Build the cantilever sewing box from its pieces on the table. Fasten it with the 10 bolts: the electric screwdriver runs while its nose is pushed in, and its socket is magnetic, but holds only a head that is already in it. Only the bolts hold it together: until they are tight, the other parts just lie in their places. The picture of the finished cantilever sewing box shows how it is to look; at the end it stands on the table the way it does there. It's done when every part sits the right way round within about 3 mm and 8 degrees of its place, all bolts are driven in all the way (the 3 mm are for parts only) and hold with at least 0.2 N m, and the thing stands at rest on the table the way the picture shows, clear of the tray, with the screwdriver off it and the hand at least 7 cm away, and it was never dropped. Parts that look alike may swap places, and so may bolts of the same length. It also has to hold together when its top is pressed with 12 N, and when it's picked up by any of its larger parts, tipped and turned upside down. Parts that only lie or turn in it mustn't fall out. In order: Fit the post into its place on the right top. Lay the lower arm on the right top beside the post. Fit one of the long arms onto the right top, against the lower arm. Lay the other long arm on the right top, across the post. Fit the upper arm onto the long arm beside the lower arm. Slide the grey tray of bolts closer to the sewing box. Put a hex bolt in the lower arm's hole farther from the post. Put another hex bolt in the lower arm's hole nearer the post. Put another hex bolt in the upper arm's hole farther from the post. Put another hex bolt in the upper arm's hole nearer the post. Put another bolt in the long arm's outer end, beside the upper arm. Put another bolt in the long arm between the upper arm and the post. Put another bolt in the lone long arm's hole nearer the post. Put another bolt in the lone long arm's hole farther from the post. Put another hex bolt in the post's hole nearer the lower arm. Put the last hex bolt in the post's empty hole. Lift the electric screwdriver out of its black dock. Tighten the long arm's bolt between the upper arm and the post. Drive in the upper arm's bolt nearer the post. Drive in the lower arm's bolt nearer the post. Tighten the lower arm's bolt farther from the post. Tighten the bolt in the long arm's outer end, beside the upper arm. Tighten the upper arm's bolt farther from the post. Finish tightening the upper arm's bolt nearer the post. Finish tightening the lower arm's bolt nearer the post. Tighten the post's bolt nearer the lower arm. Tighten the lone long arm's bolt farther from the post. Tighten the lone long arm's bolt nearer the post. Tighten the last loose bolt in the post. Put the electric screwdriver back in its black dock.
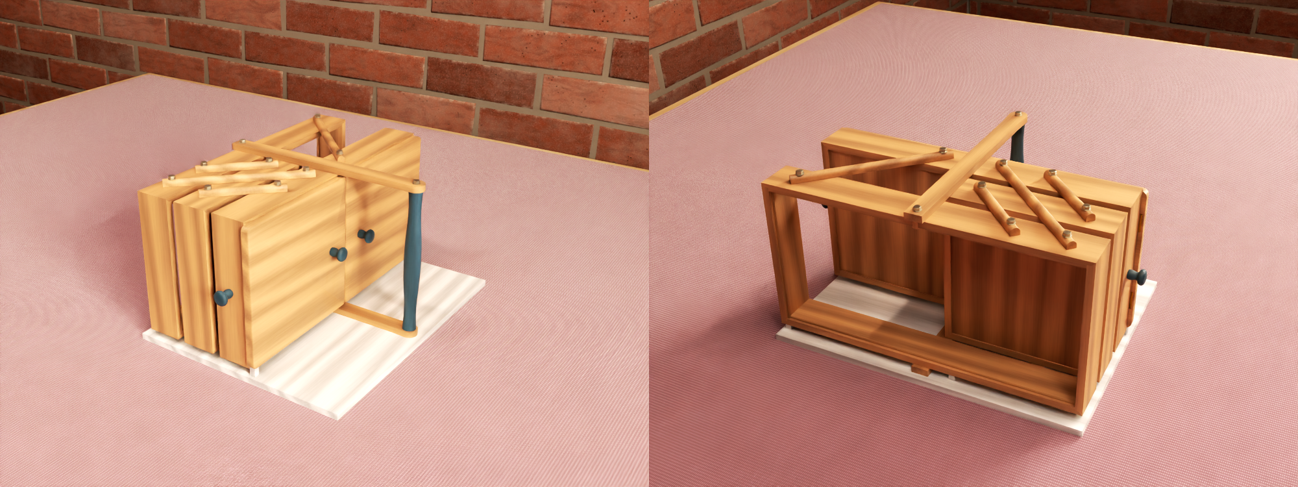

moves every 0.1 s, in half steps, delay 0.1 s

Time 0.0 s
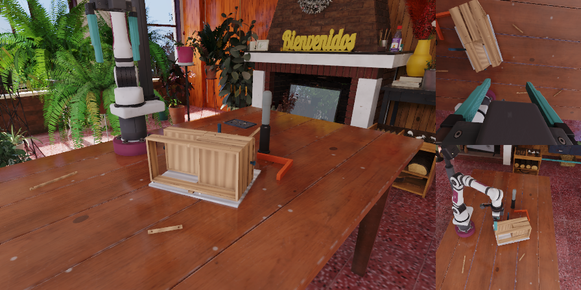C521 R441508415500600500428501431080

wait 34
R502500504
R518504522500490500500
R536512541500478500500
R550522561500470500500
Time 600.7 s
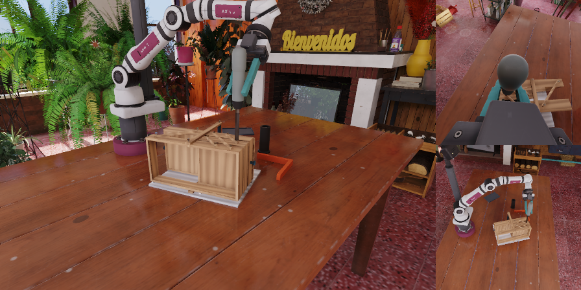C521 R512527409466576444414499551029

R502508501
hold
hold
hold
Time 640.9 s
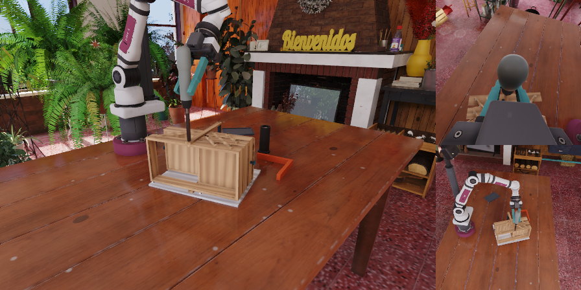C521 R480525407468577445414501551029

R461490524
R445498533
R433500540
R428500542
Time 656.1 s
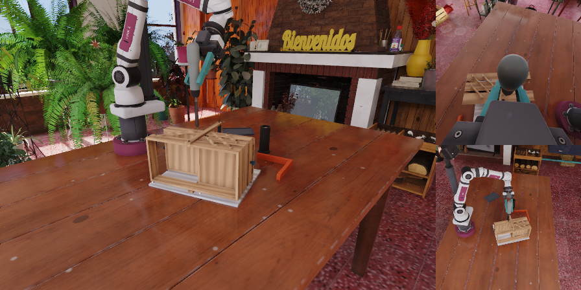C521 R483524432468577445414501552029

hold
hold
R500500500
hold
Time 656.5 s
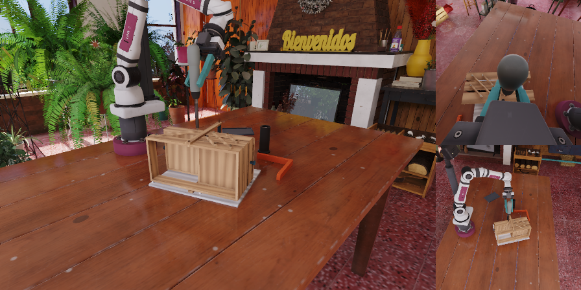C521 R484525433468577445414501551029

hold
hold
hold
R502504501
R502508501
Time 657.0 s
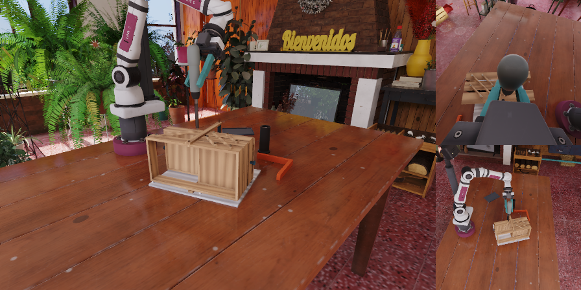C521 R483526433467577445414501551029

R500510500
hold
R500504500
hold
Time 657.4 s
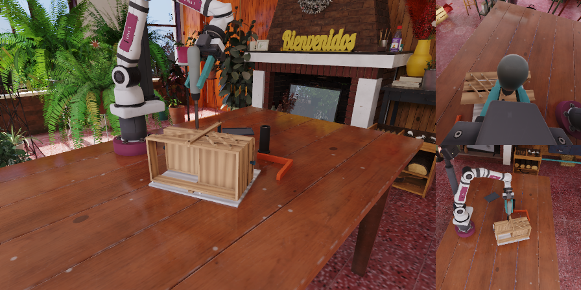C521 R484526433467577445414500551029

R500506500
hold
hold
hold
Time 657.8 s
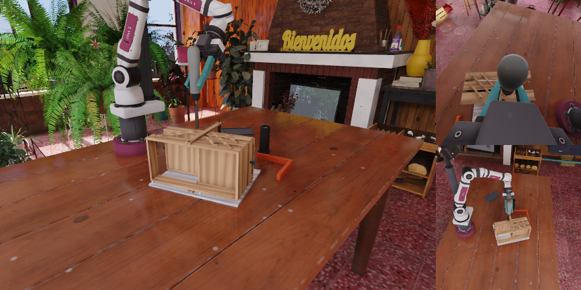C521 R484527433467577445414500551029

R500506500
hold
hold
R500506500
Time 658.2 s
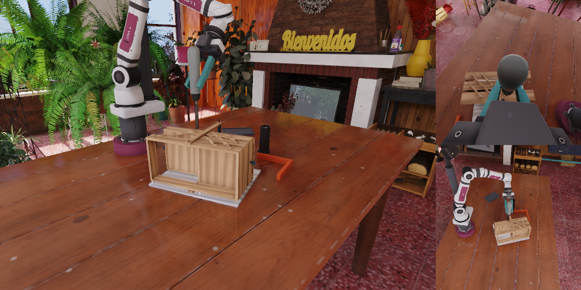C521 R484527433467577445414500551029

hold
hold
hold
R500506500
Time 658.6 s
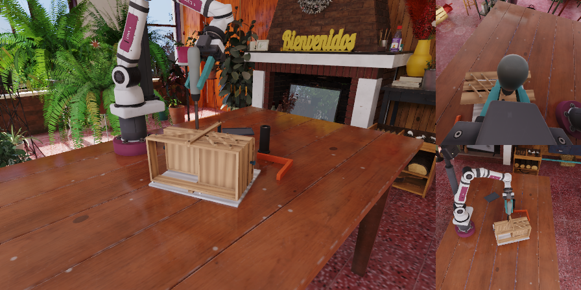C521 R484527433467577445414500551029

hold
hold
hold
R500506500
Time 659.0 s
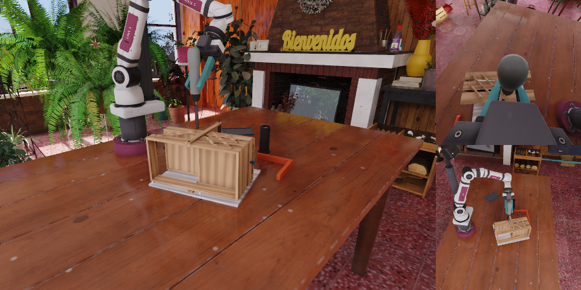C521 R484527433467577445414500551029

hold
hold
hold
hold
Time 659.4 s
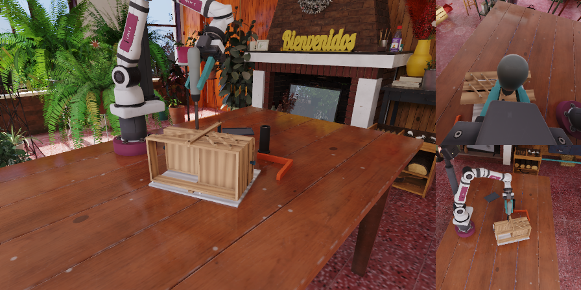C521 R484527433467577445414500551029

hold
hold
R500506500
hold
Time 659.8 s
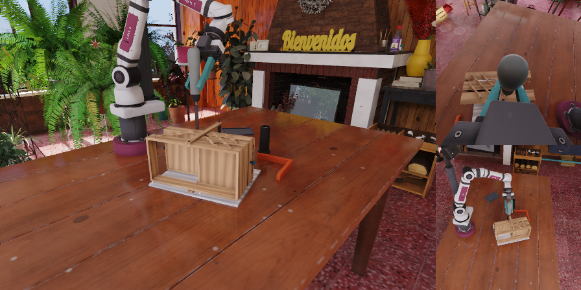C521 R484527433467577445414500551029

hold
hold
R500506500
hold
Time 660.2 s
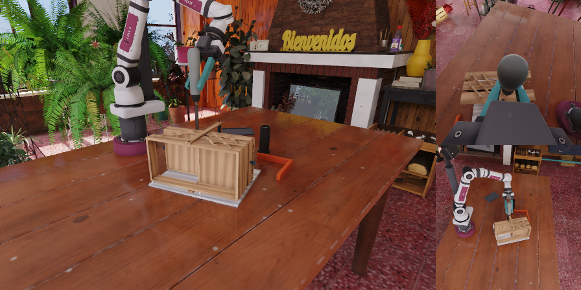C521 R484528433467577445414500551029

hold
hold
hold
hold
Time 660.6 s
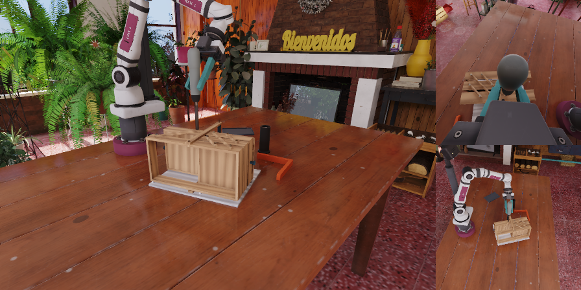C521 R484528433467577445414500551029

R500506500
hold
hold
hold
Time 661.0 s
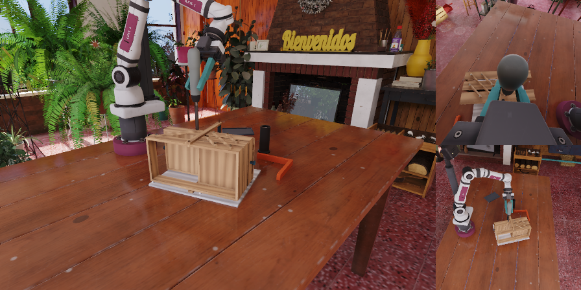C521 R484528433467577445414500551029

hold
hold
R500506500
hold
